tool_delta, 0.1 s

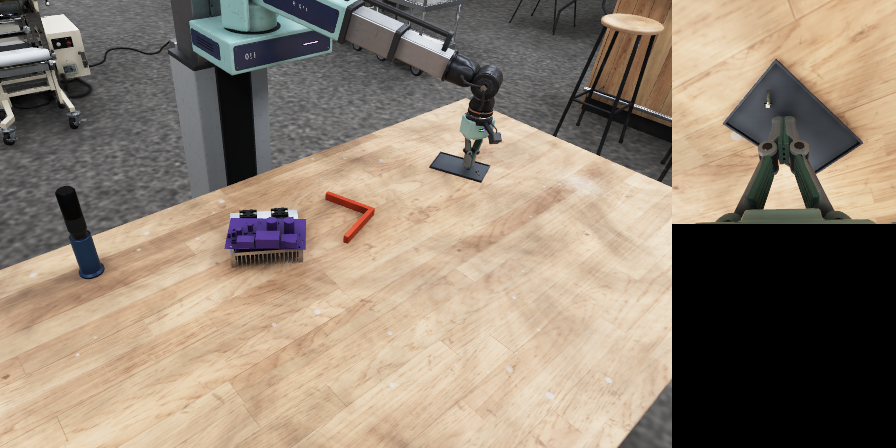R 397 697 1208, 0 100 -1, -96 0 -29, 0. Base. Camera 723, 3 61 79, 100 -4 0

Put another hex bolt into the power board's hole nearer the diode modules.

R493500501500500500500
